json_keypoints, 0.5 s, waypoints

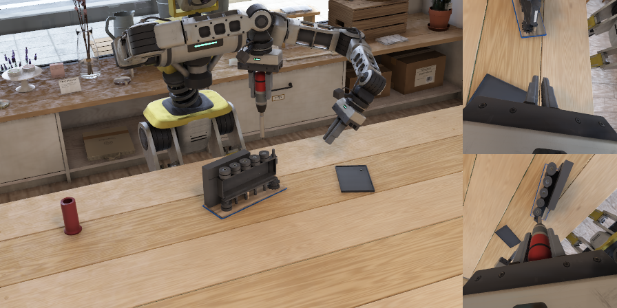R 423 17 1068, 0 2 -100, -72 -69 -1, 31. L 412 251 866, -18 -58 -80, -97 24 4, 8. Base. Camera 1830 -756 1752, -79 38 -47, 45 89 -4
{"right": {"points": [423.4, 15.4, 1188.3, 441.4, 34.8, 1068.5, 404.5, -0.3, 1068.1]}, "left": {"points": [433.4, 320.5, 961.3, 398.8, 254.4, 866.3, 426.0, 247.7, 865.2]}, "base": [0.0, 0.0, 0.000]}

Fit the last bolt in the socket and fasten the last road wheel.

{"right": {"points": [440.2, -17.9, 1154.1, 453.7, -1.7, 1034.1, 427.7, -33.5, 1034.0]}, "left": {"points": [469.1, 316.3, 948.8, 451.1, 320.2, 829.3, 479.6, 314.8, 828.4]}, "base": [-0.1, 0.0, 0.000]}
